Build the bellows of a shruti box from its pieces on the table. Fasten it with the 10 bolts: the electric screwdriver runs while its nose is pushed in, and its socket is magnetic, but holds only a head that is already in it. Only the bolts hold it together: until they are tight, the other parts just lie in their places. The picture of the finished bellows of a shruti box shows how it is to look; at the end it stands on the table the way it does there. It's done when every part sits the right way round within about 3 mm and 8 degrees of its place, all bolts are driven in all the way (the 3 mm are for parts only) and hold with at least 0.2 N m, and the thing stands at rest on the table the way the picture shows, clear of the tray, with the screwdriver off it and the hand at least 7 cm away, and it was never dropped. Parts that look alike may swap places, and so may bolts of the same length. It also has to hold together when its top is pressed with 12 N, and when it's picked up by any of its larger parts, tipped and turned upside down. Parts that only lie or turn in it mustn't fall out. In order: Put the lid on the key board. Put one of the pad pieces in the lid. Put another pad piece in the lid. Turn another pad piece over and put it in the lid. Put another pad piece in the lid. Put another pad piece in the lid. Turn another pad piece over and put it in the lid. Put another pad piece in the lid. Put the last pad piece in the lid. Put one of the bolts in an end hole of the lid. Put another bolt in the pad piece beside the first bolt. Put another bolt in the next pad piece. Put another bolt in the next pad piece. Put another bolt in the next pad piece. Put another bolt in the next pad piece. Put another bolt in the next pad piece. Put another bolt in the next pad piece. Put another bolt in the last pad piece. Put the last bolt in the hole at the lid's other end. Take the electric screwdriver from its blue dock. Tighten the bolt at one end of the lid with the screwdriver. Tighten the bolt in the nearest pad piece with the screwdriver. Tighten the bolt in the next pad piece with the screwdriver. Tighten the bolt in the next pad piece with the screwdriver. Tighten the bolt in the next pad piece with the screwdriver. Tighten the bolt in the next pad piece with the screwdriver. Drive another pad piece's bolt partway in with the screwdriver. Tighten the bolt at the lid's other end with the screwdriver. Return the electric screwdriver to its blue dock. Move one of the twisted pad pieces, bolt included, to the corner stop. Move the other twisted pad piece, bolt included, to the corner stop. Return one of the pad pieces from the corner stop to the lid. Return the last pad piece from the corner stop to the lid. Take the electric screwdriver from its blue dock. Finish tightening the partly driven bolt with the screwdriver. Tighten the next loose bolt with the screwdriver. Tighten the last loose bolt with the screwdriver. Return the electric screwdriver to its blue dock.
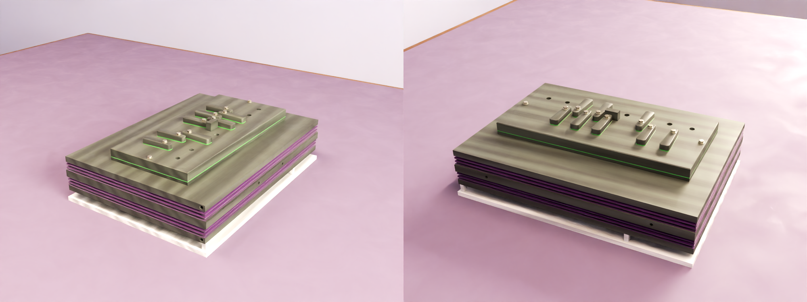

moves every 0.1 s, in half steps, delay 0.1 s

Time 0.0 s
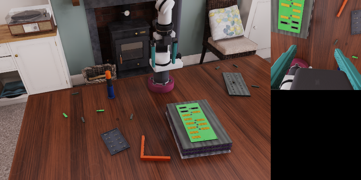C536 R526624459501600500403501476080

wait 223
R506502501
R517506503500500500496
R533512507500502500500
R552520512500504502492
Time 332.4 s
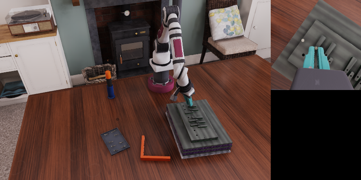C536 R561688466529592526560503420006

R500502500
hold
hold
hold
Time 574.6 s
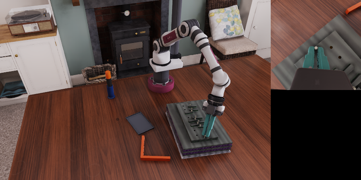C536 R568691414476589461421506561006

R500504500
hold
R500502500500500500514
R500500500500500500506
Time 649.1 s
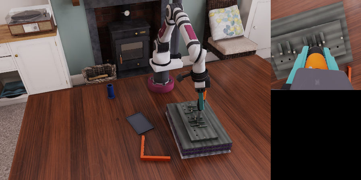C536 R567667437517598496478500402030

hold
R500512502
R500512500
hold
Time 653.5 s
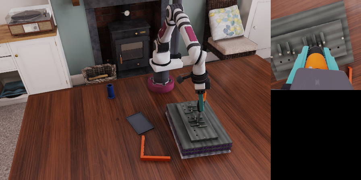C536 R567668437517598496478500403030

hold
hold
hold
hold
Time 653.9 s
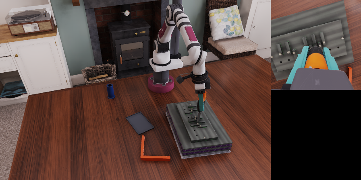C536 R567668437517598496478500402030

R500506500
R500502500
R500498500
R500498500
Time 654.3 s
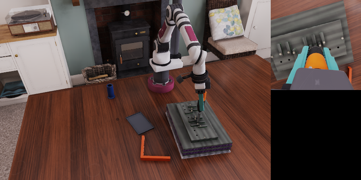C536 R567668437517598496478500402030

R500500500
hold
hold
hold
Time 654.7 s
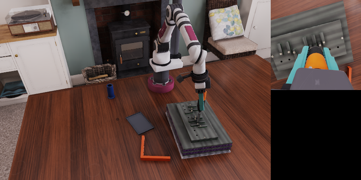C536 R567667437517598496478500402030

hold
hold
hold
hold
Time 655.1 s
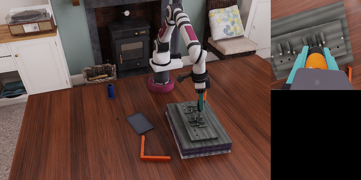C536 R567667437517598496478500402030

hold
hold
hold
hold
hold
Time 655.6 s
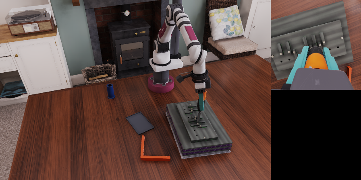C536 R567667437517598496478500403030

hold
hold
hold
hold
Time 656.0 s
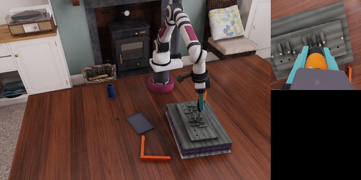C536 R567667437517598496478500403030

hold
hold
hold
hold
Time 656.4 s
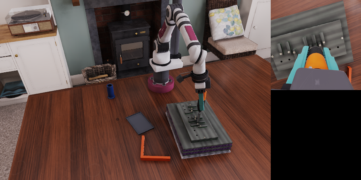C536 R567667437517598496478500403030

hold
hold
hold
hold
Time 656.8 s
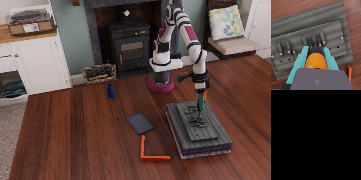C536 R567667437517598496478500403030

hold
hold
R500498500
R500490500
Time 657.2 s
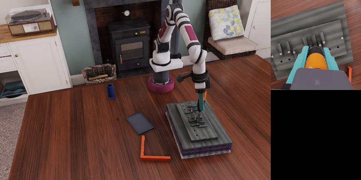C536 R567667437517598496478500403030

R498482502
R495474509
R490480514
R488492516
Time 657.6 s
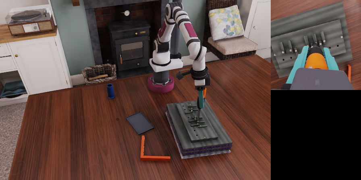C536 R566664438517598496478500403030

R490502516
R493506509
R496506503
R500506500
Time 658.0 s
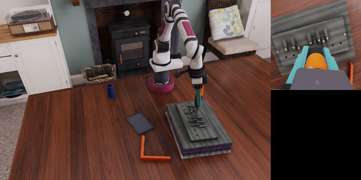C536 R565665441517598496478500403030

R500506500
R502504500
R502504500
R504504497
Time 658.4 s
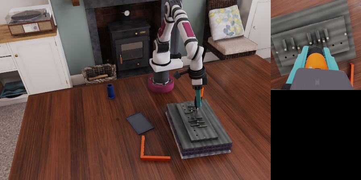C536 R565666440517599496478500403030

hold
R502508498
R502510500
hold
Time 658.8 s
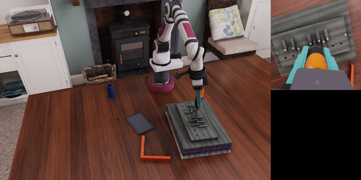C536 R565666440517599497478501403030

hold
hold
hold
R500502500
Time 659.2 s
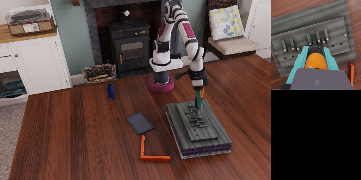C536 R565666440517598496478500403030

R500500500
R500500500
R500500500
hold
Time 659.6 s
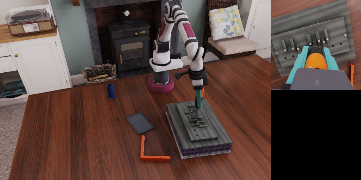C536 R565666440517598496478500403030

hold
hold
hold
hold
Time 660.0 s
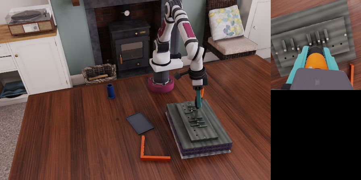C536 R565666440517598496478500403030

hold
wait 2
R500502500
R500504500
R498508500
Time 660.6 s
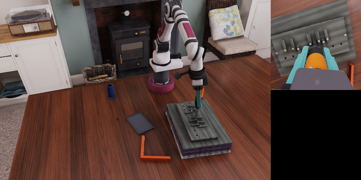C536 R565666440517598496478500403030

R500512500
R500512500
R500512500
hold
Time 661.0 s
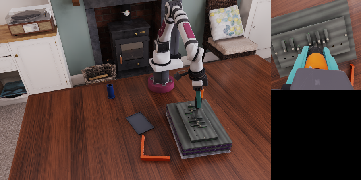C536 R565667440517598496478500403030

R498512500
hold
hold
R500512500
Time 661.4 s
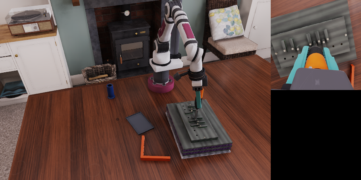C536 R565667440517598496478500403030

hold
hold
R500512498
hold
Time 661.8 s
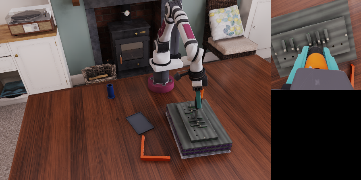C536 R565667440517598497478501403030

hold
hold
hold
R500510500
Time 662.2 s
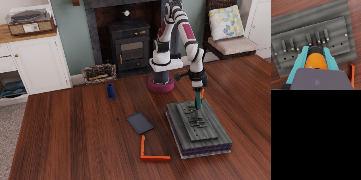C536 R565667440517598497478501403030

hold
R500510500
hold
R500510500
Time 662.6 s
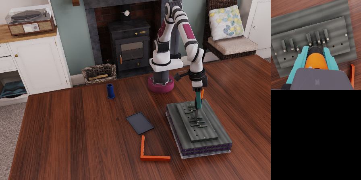C536 R565667440517598496478500403030

hold
R498510500
R498512500
hold
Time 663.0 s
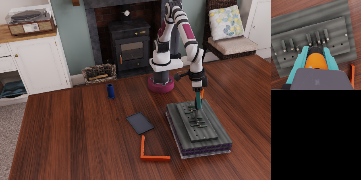C536 R565668440517598496478500403030

hold
hold
hold
hold
